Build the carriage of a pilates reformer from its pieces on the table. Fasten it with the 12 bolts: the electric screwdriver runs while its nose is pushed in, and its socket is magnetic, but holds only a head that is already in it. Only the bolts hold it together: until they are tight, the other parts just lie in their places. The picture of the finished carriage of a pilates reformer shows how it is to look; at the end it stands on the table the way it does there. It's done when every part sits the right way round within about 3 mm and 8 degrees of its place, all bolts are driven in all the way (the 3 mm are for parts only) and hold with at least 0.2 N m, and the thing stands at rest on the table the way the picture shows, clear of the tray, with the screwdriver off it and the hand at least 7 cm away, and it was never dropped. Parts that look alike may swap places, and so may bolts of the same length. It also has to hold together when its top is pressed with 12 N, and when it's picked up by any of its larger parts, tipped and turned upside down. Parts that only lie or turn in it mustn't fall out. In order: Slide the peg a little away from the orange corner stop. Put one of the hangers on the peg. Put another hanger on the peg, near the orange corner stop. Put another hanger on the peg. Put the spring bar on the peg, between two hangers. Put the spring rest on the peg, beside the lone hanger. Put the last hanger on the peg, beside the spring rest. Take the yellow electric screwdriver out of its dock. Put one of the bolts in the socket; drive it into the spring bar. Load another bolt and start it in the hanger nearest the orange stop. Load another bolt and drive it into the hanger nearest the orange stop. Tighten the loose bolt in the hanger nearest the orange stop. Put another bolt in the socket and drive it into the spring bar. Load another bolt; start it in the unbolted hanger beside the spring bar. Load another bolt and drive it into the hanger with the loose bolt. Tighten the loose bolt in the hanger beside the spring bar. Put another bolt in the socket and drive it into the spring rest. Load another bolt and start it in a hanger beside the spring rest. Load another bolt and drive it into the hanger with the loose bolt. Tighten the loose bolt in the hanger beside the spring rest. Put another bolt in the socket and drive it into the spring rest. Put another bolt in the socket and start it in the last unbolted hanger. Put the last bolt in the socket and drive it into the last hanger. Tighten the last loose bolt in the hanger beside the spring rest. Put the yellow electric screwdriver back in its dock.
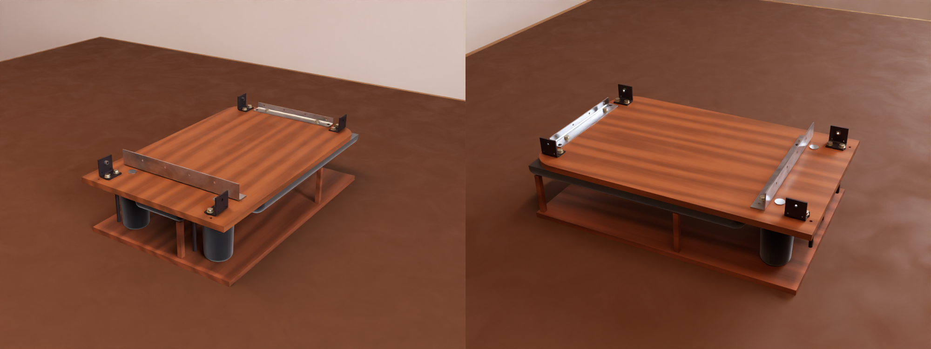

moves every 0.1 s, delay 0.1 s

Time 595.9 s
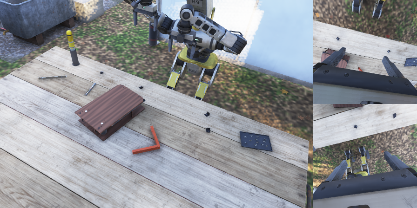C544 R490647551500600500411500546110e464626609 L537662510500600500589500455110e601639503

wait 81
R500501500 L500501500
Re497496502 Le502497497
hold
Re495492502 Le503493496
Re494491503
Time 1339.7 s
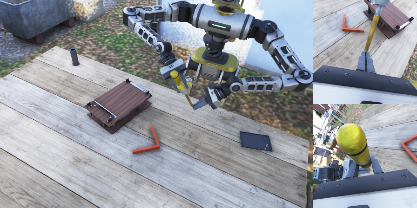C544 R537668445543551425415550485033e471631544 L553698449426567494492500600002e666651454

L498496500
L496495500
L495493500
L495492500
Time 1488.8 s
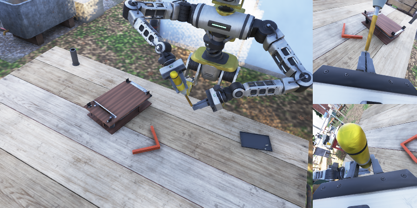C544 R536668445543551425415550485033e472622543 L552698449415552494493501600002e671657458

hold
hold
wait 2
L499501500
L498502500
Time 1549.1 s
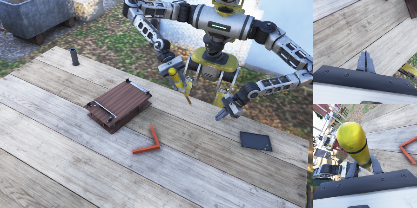C544 R534664444542549423414550486033e471621544 L578708443445583496477490597002e678645457

R502504501 L454487512493508513500
R503505501 L456486511493508514500e479508493
R503504500 L462488510494506512500
R503503500 L471492508495504509500
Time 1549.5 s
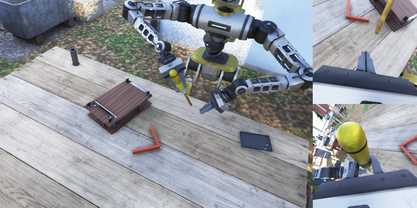C544 R536666444542549423414550485033e471623543 L558702448430571495490497599002e668649454

R502502500 L481495505496503506500
R502501501 L491495502
R502501501
L501498500
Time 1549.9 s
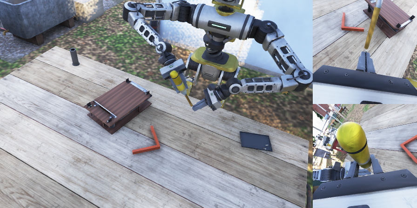C544 R536668444541549423414550486033e471624543 L553700449426567494493500600002e666651453

R500499500
hold
L500500500
hold
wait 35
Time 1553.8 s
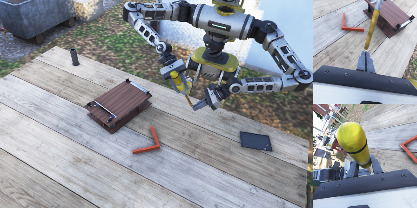C544 R536668444542549423414550486033e471624543 L553700449426567494493500600002e666651453

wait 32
L500498500
L499497499
L498496499
L498497499
L499497500
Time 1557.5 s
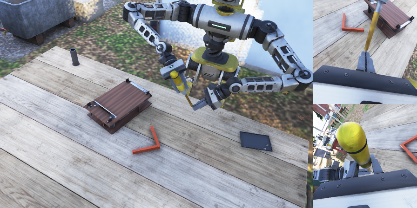C544 R536668444542549423414550486033e471624543 L553699449426567494493500600002e665651453

L499497500
L498497500
L498496500
L497495500
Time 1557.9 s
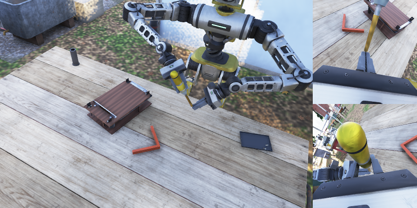C544 R536667444541549423414550485033e471624543 L552698448426567494492500600002e665650453

L496494500
L495493500
L494491500
L495491500
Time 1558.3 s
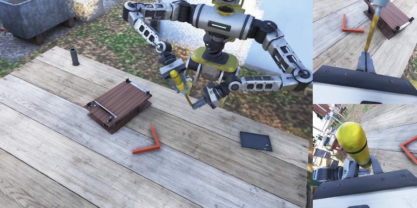C544 R536667444541549423414549485033e471624543 L552697448427568494492500600002e664650452

L496492499
L496494500
hold
L498497500
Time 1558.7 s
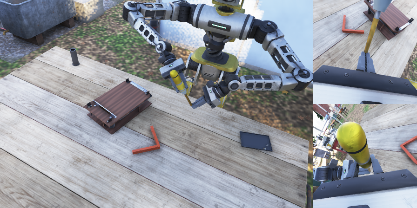C544 R536667444541549423414549485033e471624543 L551696448427568495492500600002e663649452

L499500500
L500501500
L501501500
hold
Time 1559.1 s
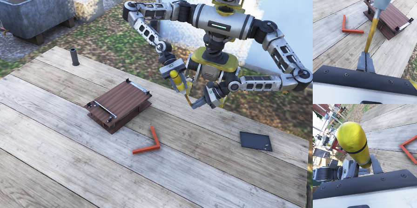C544 R536667444541549423414549486033e471624543 L551697448426568494493500600001e664650453

L500500500
hold
hold
hold
hold
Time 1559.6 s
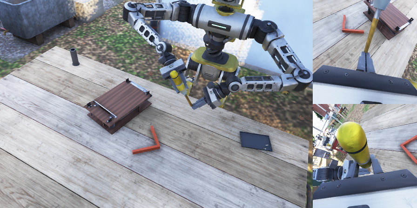C544 R536667444541549423414549486033e471624543 L552697448426567494493500600001e664650453

hold
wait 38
L499500500500500501514
L499500500500500501508
L499499500500500500500
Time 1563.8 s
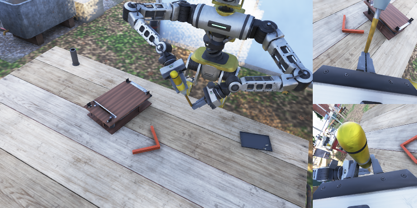C544 R536668445541549423414549486033e471624543 L551697448425566494493500600015e664650453

hold
hold
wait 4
L503498500
L506495501
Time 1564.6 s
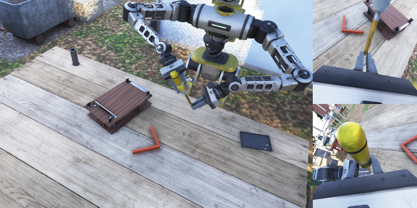C544 R536668444542549423415550485033e471624543 L551697448426567495493500600009e664650453

L507494501
R498500501500500501500 L507494501
R491500506500501503500 L512497498505495499500
R484500515500501504500 L518502496512489496500e512493503
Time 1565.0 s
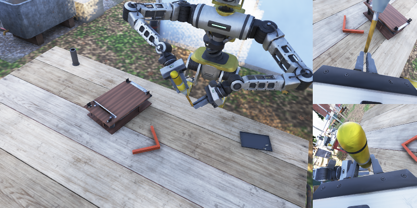C544 R536668445542549424414550486033e471624544 L555694448426567494492499600008e668649454

R475498524499502506500 L527506492518482494500
R468498532499503508500e491493540 L535508489523476492500
R464499535499503510500 L540510488525473491500e522494509
R462499536500503510500e497496550 L541510487524472491500
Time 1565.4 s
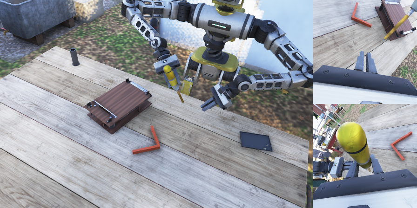C544 R524667456533552422409540488033e467622561 L568697444434575494461473588008e676645457

R462499537501503509500 L540509487523470491500
R462494537500503509500 L539506486521469491500
R463497538500503509500 L539509487520469491500
R463498537500503509500 L539510486519468491500
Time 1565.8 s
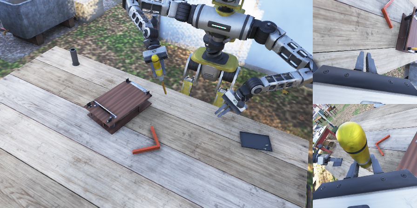C544 R507666472522556420404527493033e468625585 L586701439447585495424456548008e684643461

R464498535501503509500 L538510486518467490500
R464498535501503510500 L538509487517467490500e509492506
R463498535501503510500 L539507487515466490500
R462498536501503509500e523525537 L540506486513465490500
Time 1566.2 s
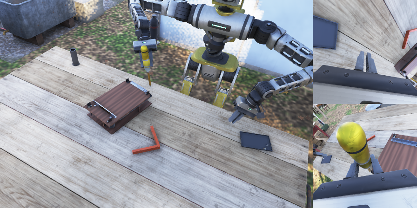C544 R491666488510559420401513498033e476634605 L603705433462592496408462493008e689640465

R465502535501502509500 L539507486512465490500e508496506
R469507531501502508500e523520526 L539507486511465490500
R480513520501502505500 L540507486509464490500
R492518508 L540509487508464490500
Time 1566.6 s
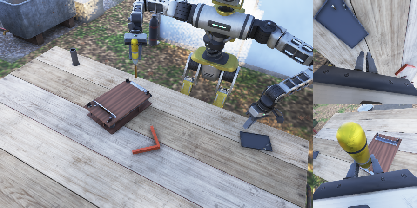C544 R476668502499561421400501501033e485643617 L621708428478598497422481441008e692639467

R499515501 L539508486507464490500
R501512500 L538509486505463490500
R501507500 L535511487503465490500
R501504500 L531514489502470491500e498499498
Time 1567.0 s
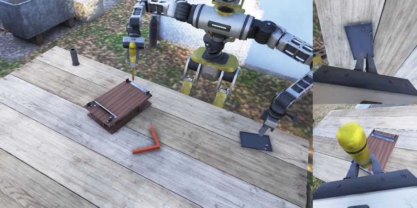C544 R476674502499561421400500502033e485642617 L636712422492600499458495409008e693639468

R500501499 L520519494501481495500
L509522497500493498500
L503521500
L500516500
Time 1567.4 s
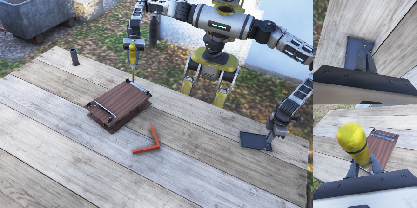C544 R476675502499561421400500502033e485642617 L645721420501600500487500401008e692641467

L499510500
L500505501
hold
hold
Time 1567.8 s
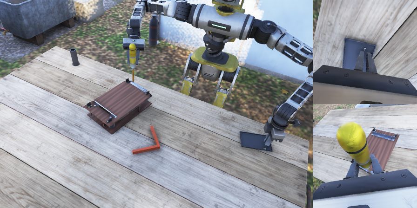C544 R476675502499561421400500502033e485642617 L645724420501600500486500401008e691642467

hold
hold
hold
hold
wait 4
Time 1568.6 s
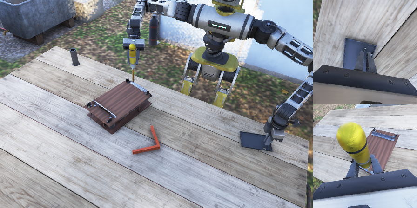C544 R476675502499561421400500502033e485642617 L645724420501600500486500401008e691642467

hold
hold
hold
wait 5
R500500501
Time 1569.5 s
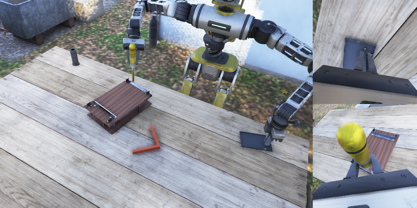C544 R476675502499561421400500502033e485642617 L645724420501600500486500401008e691642467

R500502500
R499504500
R499505500
R499504501e501503500
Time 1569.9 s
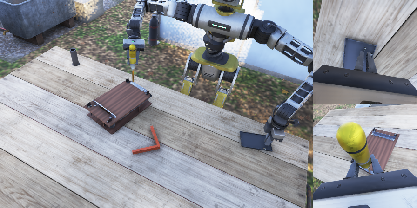C544 R475677502499561421400500502033e485642617 L645724420501600500486500401008e691642467

R500502500
R500501500
hold
R500501501
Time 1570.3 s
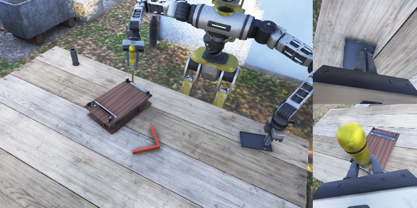C544 R475678502499561421400500502033e485642617 L645724420501600500486500401008e691642467

hold
R501501501
R500502501
R500502501
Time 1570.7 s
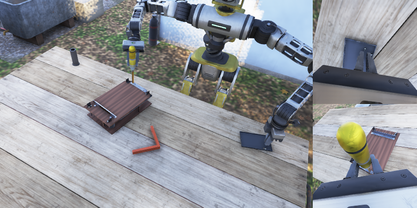C544 R475679502499561421400500502033e485642617 L645724420501600500486500401008e691642467

hold
hold
hold
hold
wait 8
